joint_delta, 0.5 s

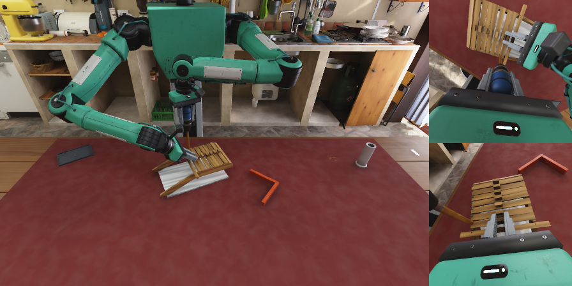R joints 45 44 -70 104 -83 54 -60, 483 -65 99, -14 74 -66, 98 18 -1, 17. L joints 79 10 -87 111 -100 95 118, 412 -72 236, 0 -1 -100, 29 -96 1, 36. Torso joints 693. Base. Camera 1194 -165 700, -77 21 -60, 25 97 1

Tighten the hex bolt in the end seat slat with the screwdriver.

R499498497497496500502484 L495502495499495495497490 T499 B500500500
